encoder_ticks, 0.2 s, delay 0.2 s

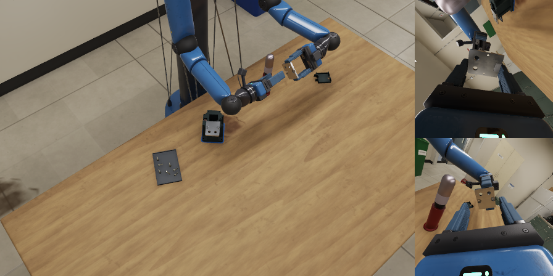R joints 6 3 83 90 -96 41, 450 -31 229, 0 100 0, 71 0 71, 68. L joints 9 5 83 86 -97 -46, 468 52 229, 2 -100 -6, 70 6 -72, 68. Torso joints 742. Base. Camera 1140 -924 1359, -45 37 -81, 63 77 -1
2113,2084,2996,3068,957,2520,68,2146,2107,2994,3030,942,1522,68,742,0,0,2048

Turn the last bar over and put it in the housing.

2113,2084,2996,3068,957,2519,68,2081,2094,2997,3069,987,1505,59,742,0,0,2048
